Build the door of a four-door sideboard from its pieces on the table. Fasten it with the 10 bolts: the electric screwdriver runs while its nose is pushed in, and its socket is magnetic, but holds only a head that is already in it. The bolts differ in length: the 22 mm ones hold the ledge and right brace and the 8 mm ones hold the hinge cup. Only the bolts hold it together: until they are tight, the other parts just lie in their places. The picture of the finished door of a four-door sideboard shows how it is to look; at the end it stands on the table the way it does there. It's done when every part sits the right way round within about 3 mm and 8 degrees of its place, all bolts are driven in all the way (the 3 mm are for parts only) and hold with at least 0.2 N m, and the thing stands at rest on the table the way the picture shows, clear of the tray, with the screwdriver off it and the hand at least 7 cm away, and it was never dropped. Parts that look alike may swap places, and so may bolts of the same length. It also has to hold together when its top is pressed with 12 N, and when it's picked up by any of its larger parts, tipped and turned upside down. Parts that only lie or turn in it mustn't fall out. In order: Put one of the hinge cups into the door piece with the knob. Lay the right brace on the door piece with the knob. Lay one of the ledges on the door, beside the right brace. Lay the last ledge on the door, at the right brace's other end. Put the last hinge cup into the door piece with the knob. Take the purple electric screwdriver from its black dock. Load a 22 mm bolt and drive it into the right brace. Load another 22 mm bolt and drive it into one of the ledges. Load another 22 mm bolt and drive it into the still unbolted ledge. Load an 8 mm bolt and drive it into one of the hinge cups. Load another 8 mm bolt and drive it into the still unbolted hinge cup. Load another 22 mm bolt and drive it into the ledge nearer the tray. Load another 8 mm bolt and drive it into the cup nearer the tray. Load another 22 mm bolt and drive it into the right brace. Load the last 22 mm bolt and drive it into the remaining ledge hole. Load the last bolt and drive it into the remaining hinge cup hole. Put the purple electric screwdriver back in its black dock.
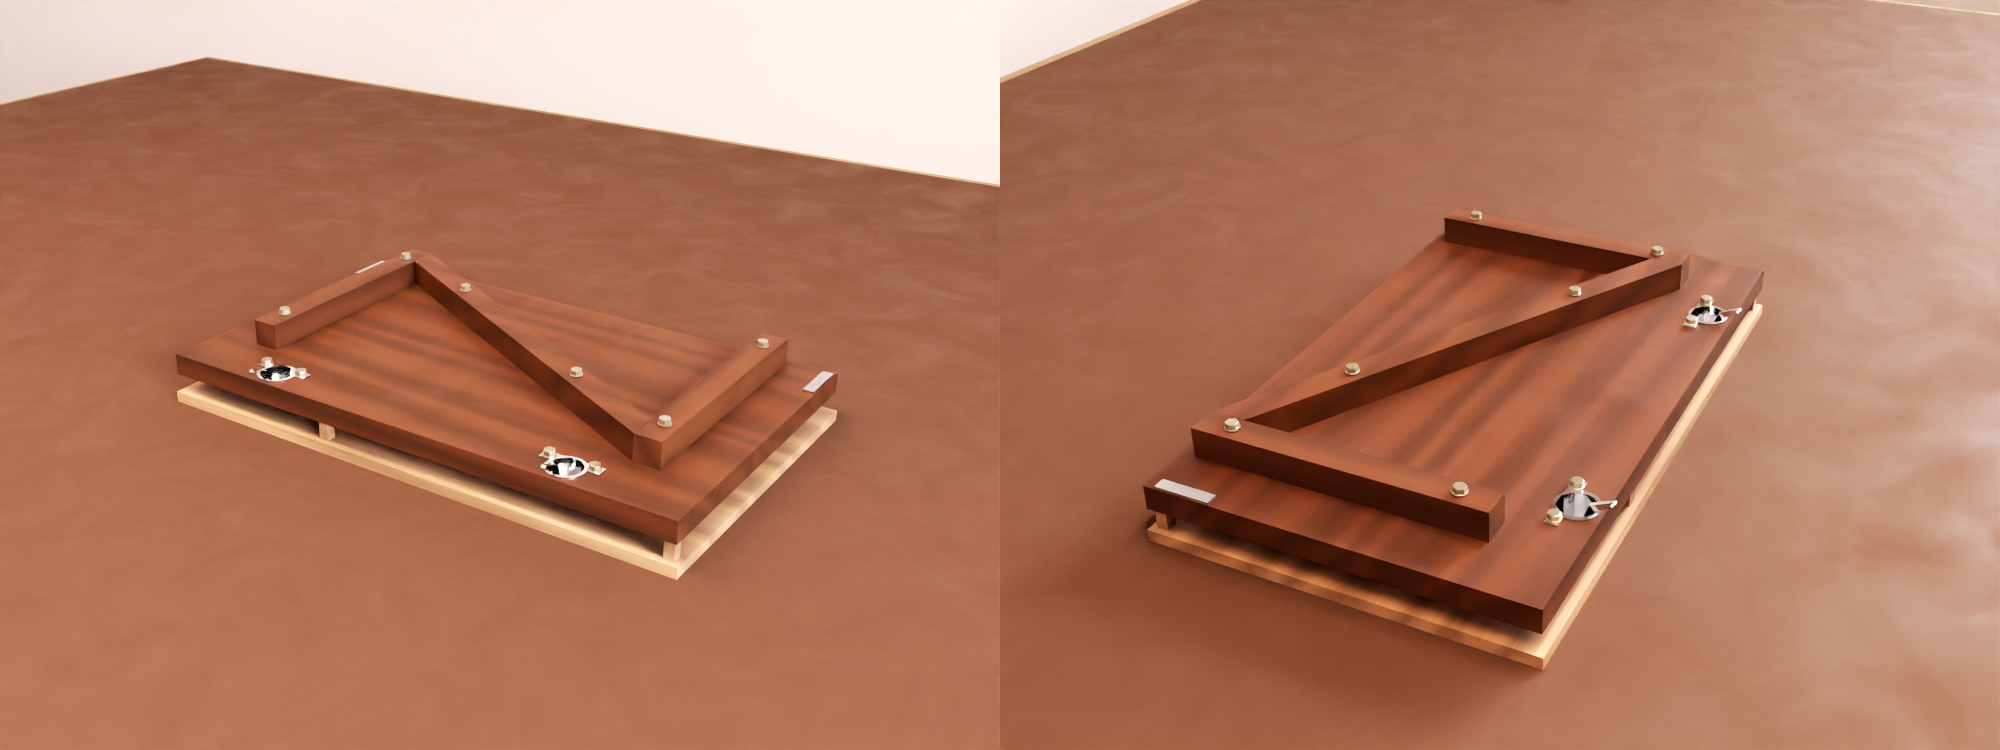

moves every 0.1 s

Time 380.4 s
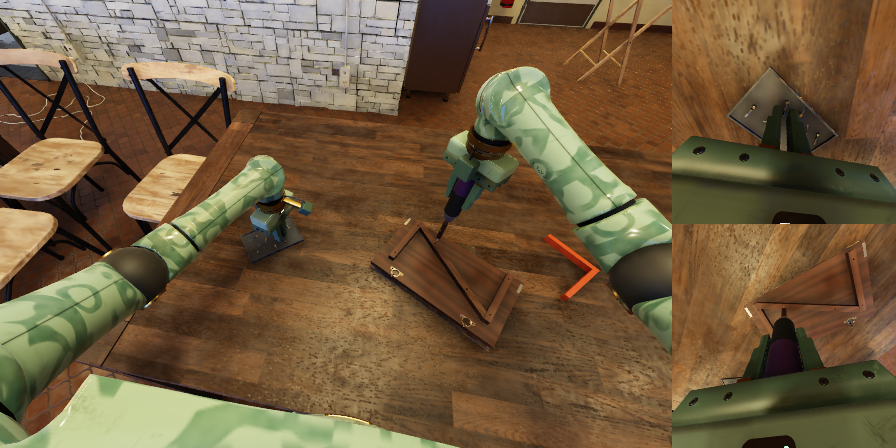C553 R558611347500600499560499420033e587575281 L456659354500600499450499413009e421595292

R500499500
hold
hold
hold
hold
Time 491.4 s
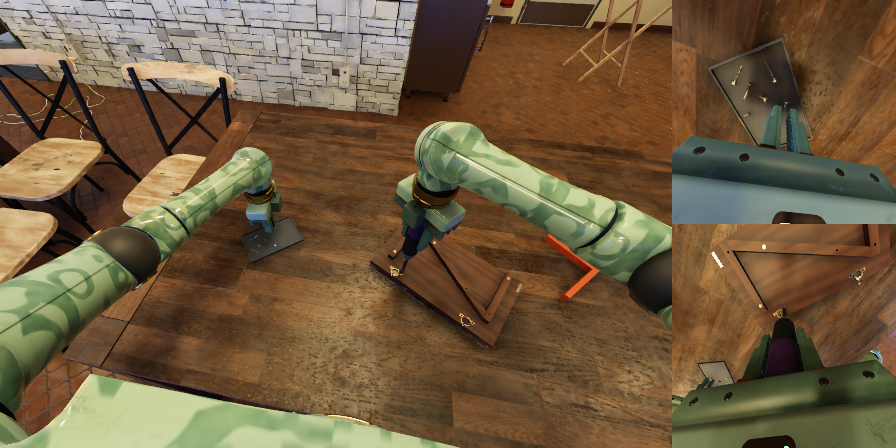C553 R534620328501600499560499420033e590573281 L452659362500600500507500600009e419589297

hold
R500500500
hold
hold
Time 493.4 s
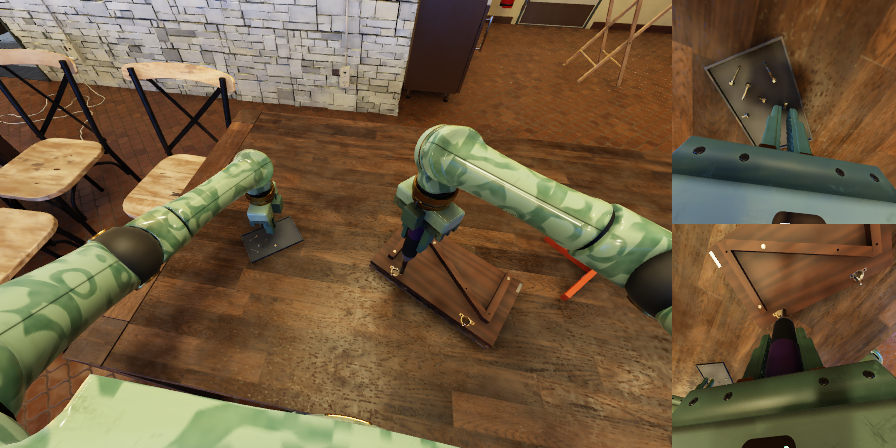C553 R534621328501600499560498420033e590574281 L452661362500600500507500600009e420589297

R500504499 L500505500
L500504500
R500504499 L500504500
R500504500 L500503500
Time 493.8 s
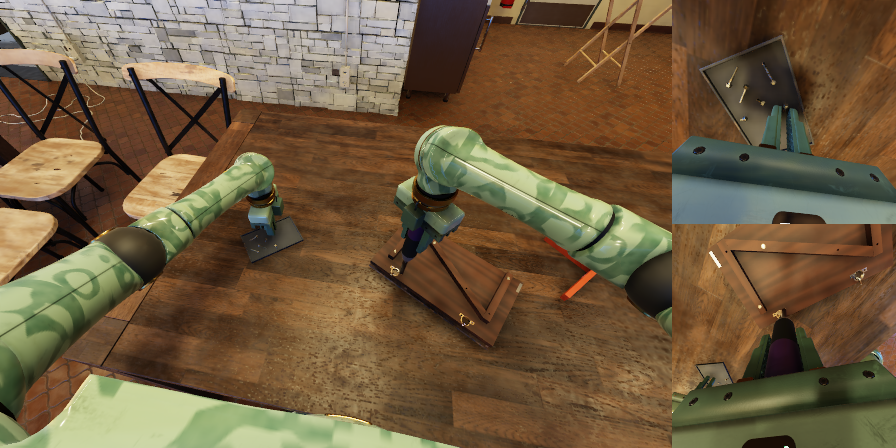C553 R534621328501600499560499420033e590574281 L452663362500600500507500600009e421590297

L500502500
R500504499
R500505499 L500500500
hold
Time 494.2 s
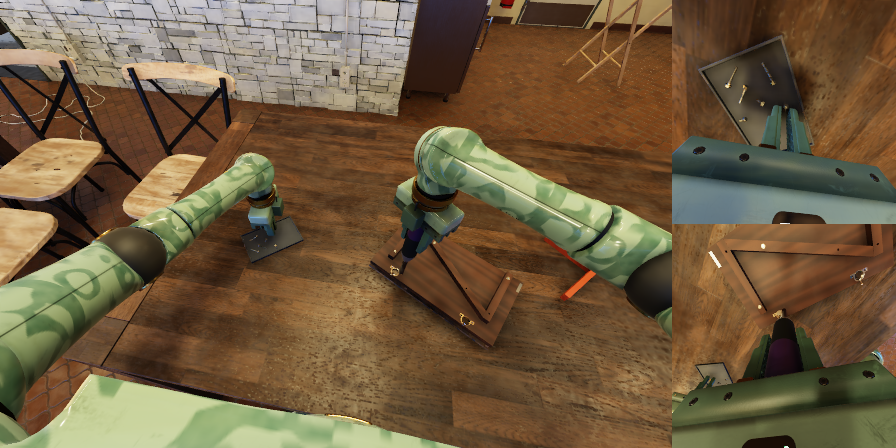C553 R534622328501600499560499420033e590574281 L452663363500600500507500600009e421590297

hold
hold
hold
hold
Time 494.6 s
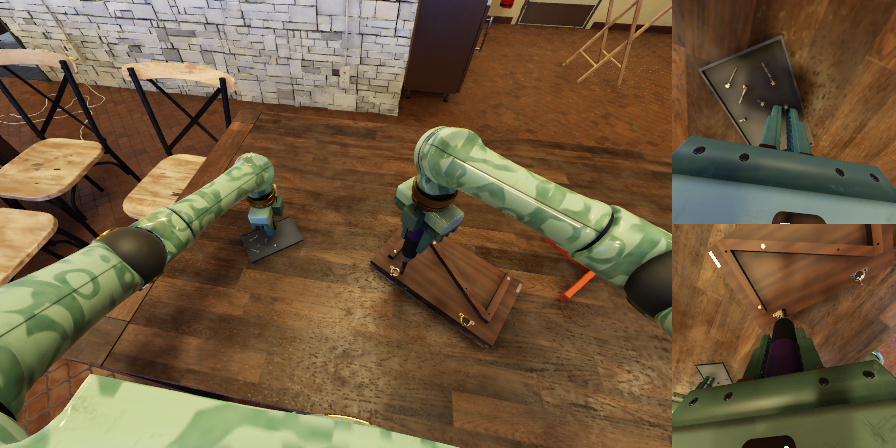C553 R534622328501600499560499420033e590574281 L452663362500600500507500600009e421590297

hold
hold
hold
R500505500
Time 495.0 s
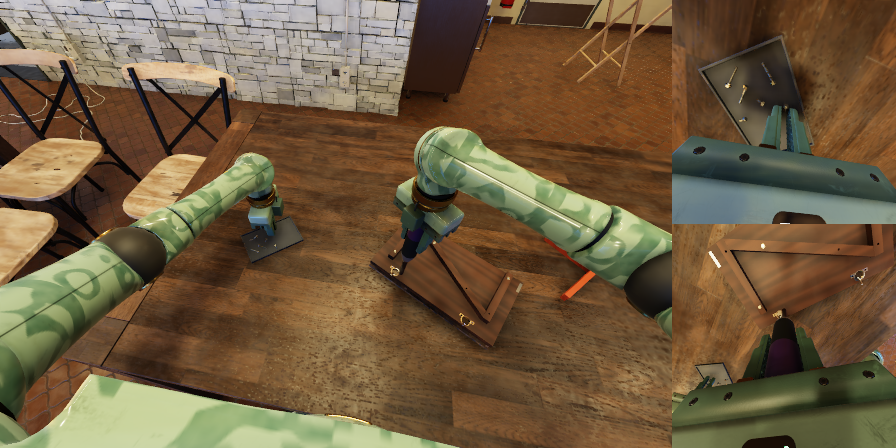C553 R534622328501600499560499420033e590574281 L452663362500600500507500600009e421590297

hold
hold
hold
hold
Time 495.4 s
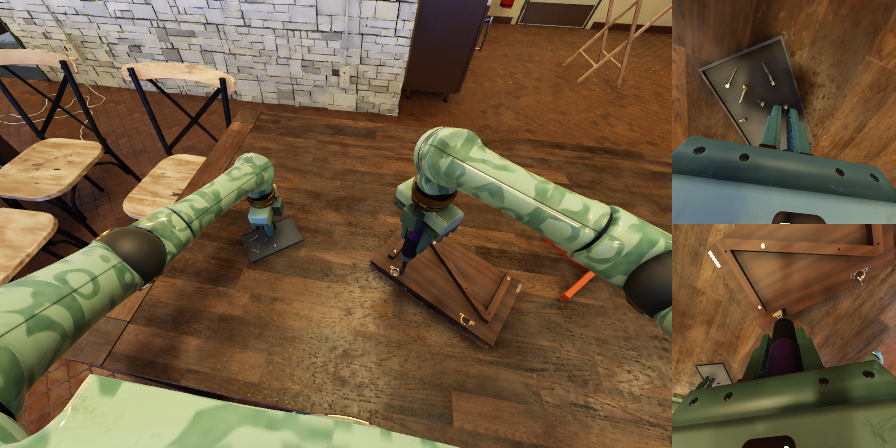C553 R534622328501600499560498420033e590574281 L452663363500600500507500600009e421590297

hold
hold
L500500500500500500491
R500505499
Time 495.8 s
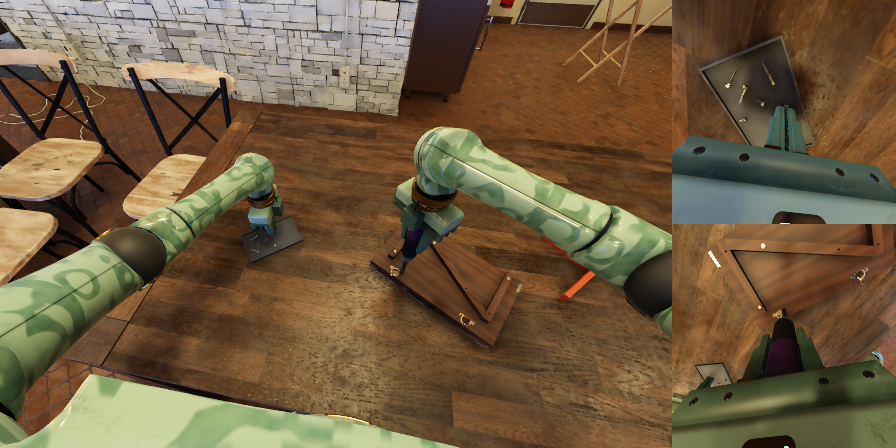C553 R534622328501600499560498420033e590574281 L452663362500600500507500600002e421590297

hold
hold
L500498500
L500494500
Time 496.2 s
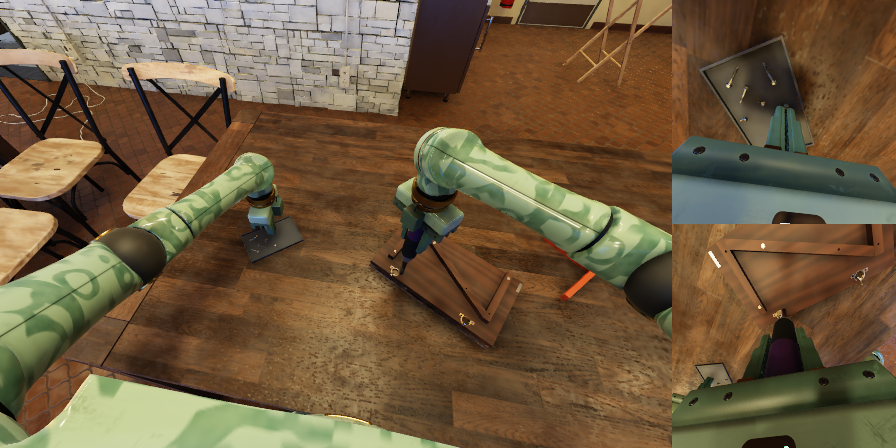C553 R534622328501600499560499420033e590574281 L452663362500600500507500600002e421590297

L500488500
L500483500
L500483500
L501486499
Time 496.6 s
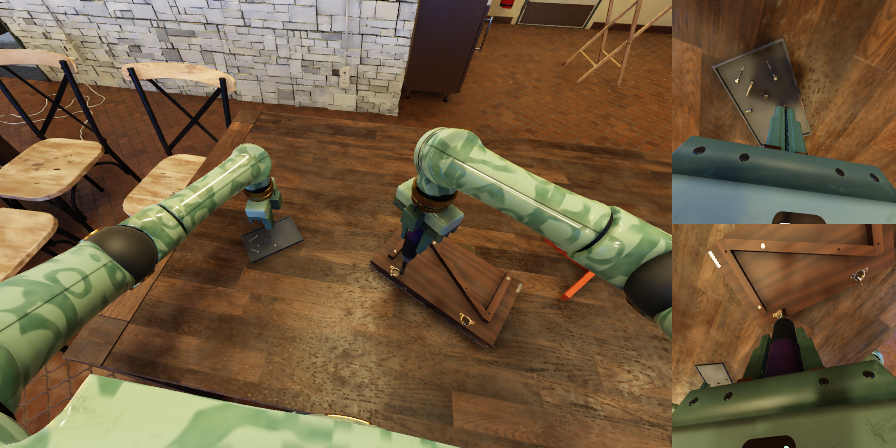C553 R534622328501600499560499420033e590574281 L452656362500600501507499600002e418589297

L501492499
L500497500
hold
hold
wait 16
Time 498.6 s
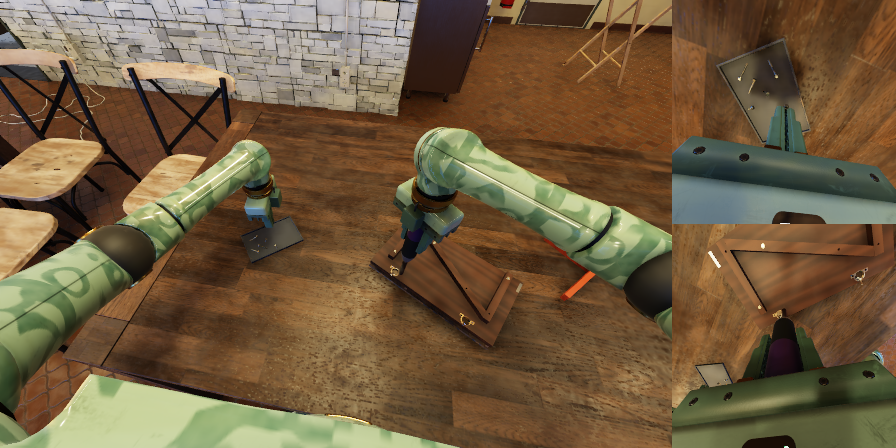C553 R534622328501600499560499420033e590574281 L452655362500600500507500600002e417589297

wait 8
R500502499
R500498499
R503498496502500502500
R507500491506500505500
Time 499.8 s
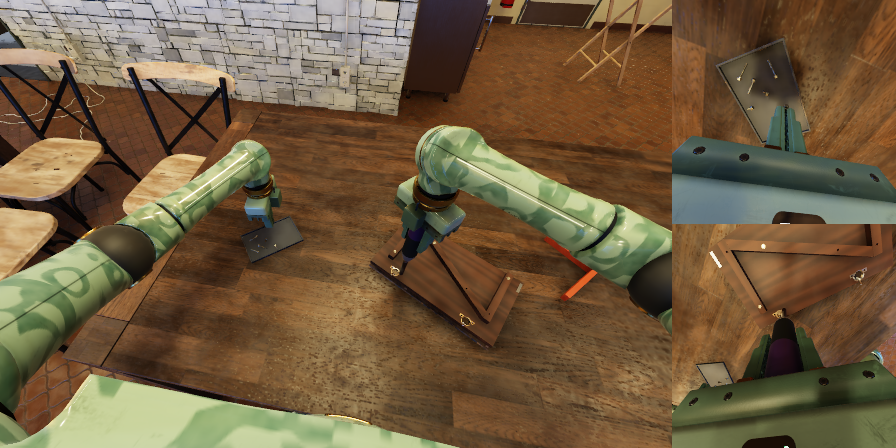C553 R535621327500600500560500420033e591574280 L452655362500600500507500600002e417589297

R511502488508501508500
R513503486509500509500
R513504486509500509500
R512505487508500508500
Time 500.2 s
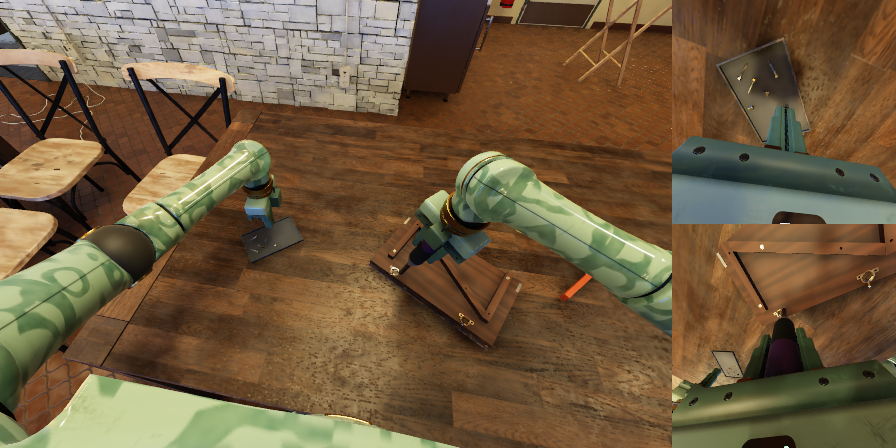C553 R539622322485597517558523422033e603581266 L452655362500600500507500600002e417589297

R511504488507500507500
R510504489506500506500
R508499491504500504500
R505492493503500502500
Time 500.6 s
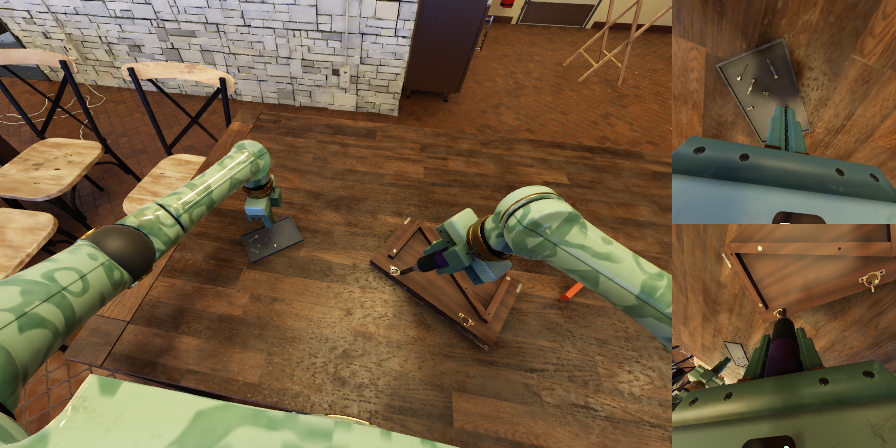C553 R543623317474593528555537425033e611583252 L452655362500600500507500600002e417589297

R502484496502500501500
R500481497
R500483499500500501500
R500488500
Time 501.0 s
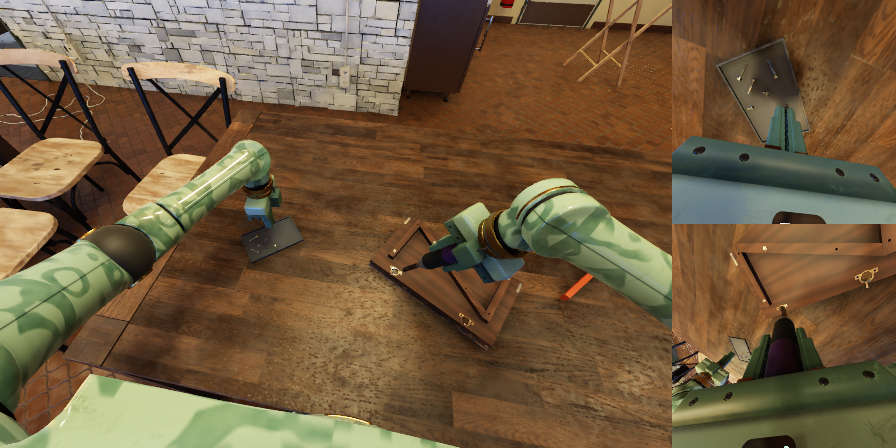C553 R544616316473592529554539426033e613580253 L452655362500600500507500600002e417589297

R500493500
hold
hold
hold
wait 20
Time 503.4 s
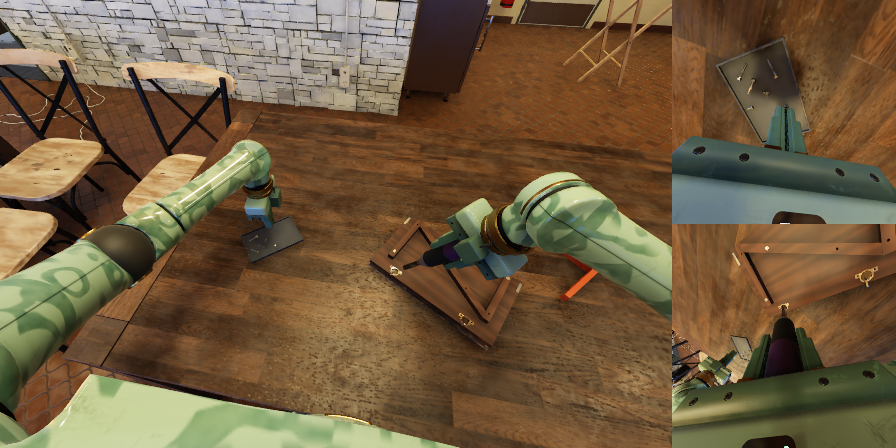C553 R544615317473592529554539426033e614579253 L452655362500600500507500600002e417589297

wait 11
L501499498502503501500
L503497497504506502500
L506496495508512503500
L509494493513519505500
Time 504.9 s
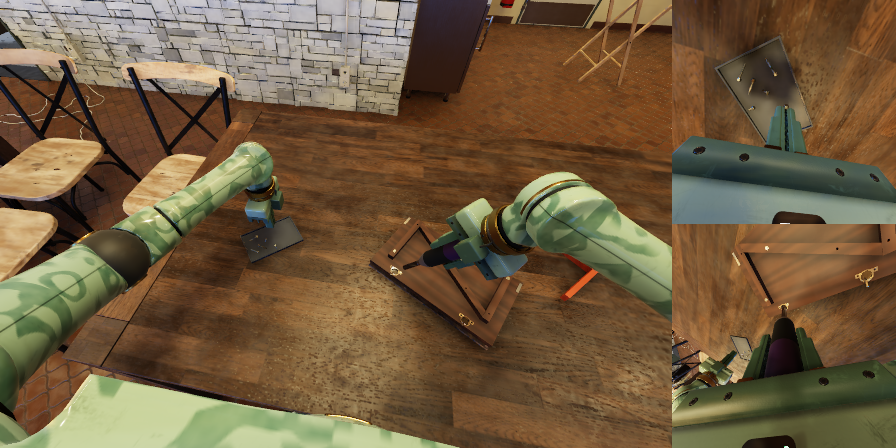C553 R544615317473592529554539426033e614579253 L453654361497600507517493598002e415590295

L512493491516523507500
L514491491518526509500
L514490490518526512500
L513491489517526514500
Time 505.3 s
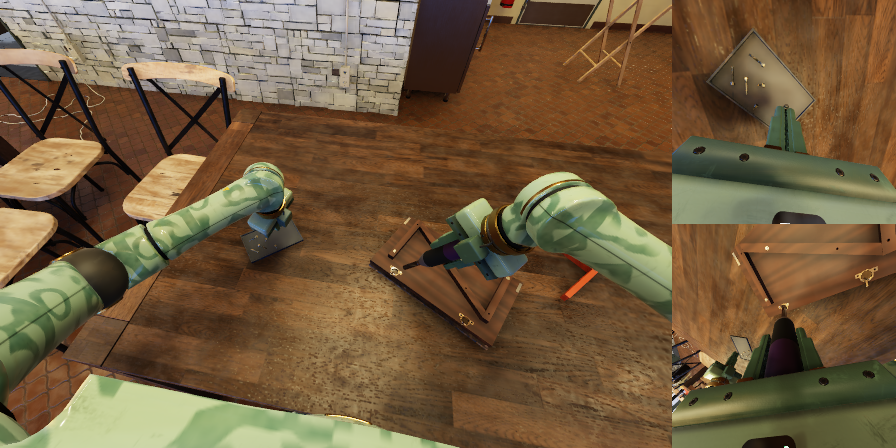C553 R544615317473592529554539426033e614579253 L459650357491593535553475581002e408593289

L513491488517525516500
L513490488517524517500
L514489488516522519500
L513488488516521521500
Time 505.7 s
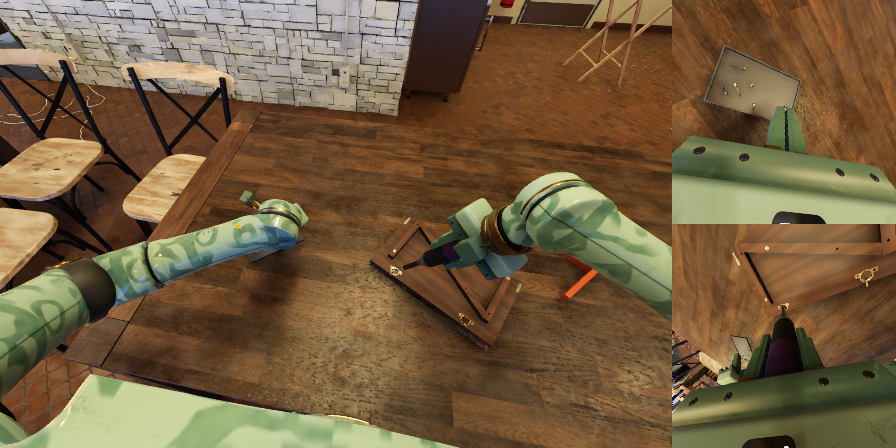C553 R544615317473592529554539426033e614579253 L465646352486579560584477549002e406594286

R496497502500501502500 L514488489516520522500
R490494504498501506500 L514488489516519524500
R480490508496502512500 L515488488515517525500
R471486513495502517500 L515488488515515526500
